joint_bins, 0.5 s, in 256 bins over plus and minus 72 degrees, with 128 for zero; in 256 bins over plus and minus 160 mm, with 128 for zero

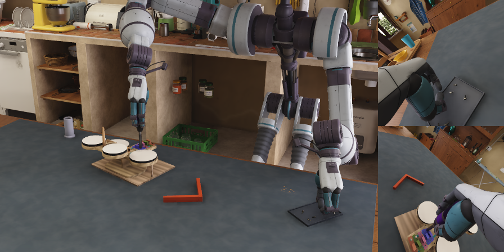R joints -10 117 20 114 82 -28 29, 687 -381 950, -1 -2 -100, 94 34 -2, 25, tips 22 35 153, 33 79 154, 9 81 154. L joints 46 13 0 108 -3 -90 28, 753 330 789, 4 -2 -100, -88 -47 -3, 0, tips 24 -45 133, 27 -72 135, 8 -54 93. Torso joints 420. Base. Camera 2017 472 1547, -84 -41 -37, -44 90 0

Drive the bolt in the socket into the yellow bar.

128 128 128 128 128 128 128 21 128 128 128 128 128 128 128 128 128 128 128 128 128 128 128 128 0 128 128 128 128 128 128 128 128 128 128 128 128 128
